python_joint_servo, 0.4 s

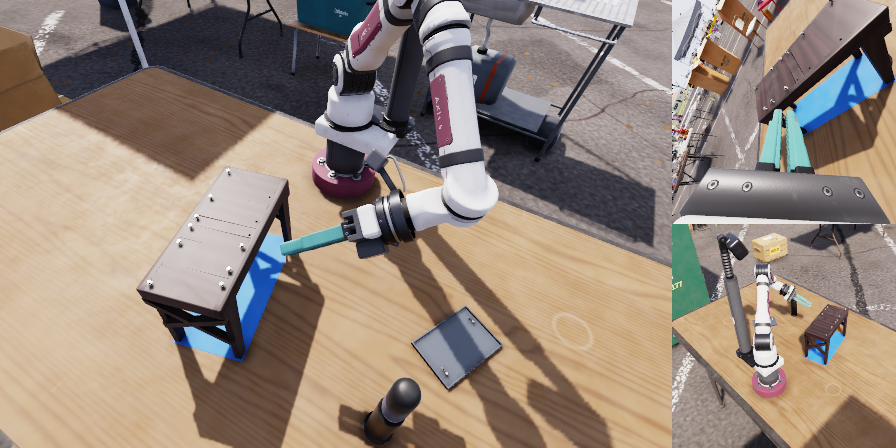R joints -45 38 96 -88 98 -17, 409 118 223, 43 -77 -48, -67 10 -74, 6. Camera 645 293 619, -59 -28 -76, -49 87 7
arm.servo_j([-0.784, 0.655, 1.667, -1.539, 1.702, -0.299])
arm.gripper.move(0.006)

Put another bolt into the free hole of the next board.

arm.servo_j([-0.753, 0.648, 1.823, -1.737, 1.785, -0.708])
arm.gripper.move(0.003)
